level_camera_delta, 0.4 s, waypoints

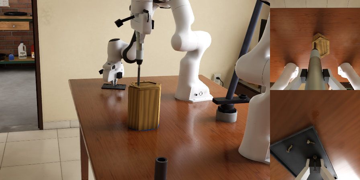R -116 609 2122, 0 100 0, 48 0 88, 2. L 28 218 1445, -1 100 0, -25 0 97, 31. Camera 626, 1 29 96, 100 -3 0

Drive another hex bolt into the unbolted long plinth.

R500500500500500500498 L501507500500500500490
